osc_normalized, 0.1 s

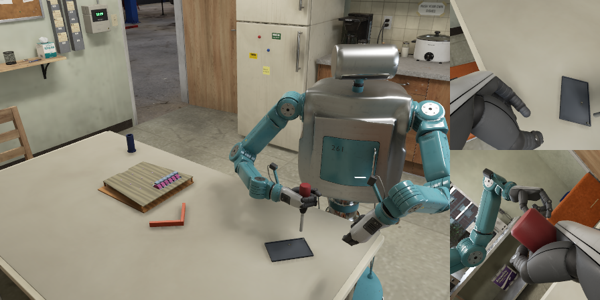R 347 -71 186, -46 89 -1, 89 46 -5, 0, tips 34 65 102, 20 39 66, 6 39 65. L 510 35 178, -66 -34 -68, -74 44 50, 14, tips 15 -26 124, 15 -68 125, 7 -44 74. Base. Camera 1505 21 899, -85 -32 -43, -34 94 -3

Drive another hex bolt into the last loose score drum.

[-0.020, 0.009, -0.056, -0.004, 0.002, 0.011, 1.00, 0.000, 0.000, 0.000, 0.000, 0.000, 0.000, 0.000, 0.000, 0.000, 0.000, 0.000, 0.000, 0.000, 0.000, 0.000, 0.70, 0.000, 0.000, 0.000, 0.000, 0.000, 0.000, 0.000, 0.000, 0.000, 0.000, 0.000, 0.000]
